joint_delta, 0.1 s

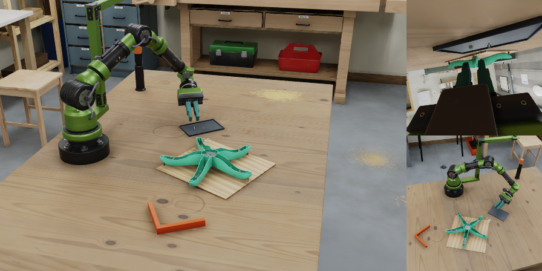R joints -63 57 0 78 -79 111 -70, 310 288 48, 37 -78 -50, 90 43 0, 16. Camera 788 -1380 809, -23 87 -44, 97 25 -1

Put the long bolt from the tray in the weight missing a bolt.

R502510503498502493509495
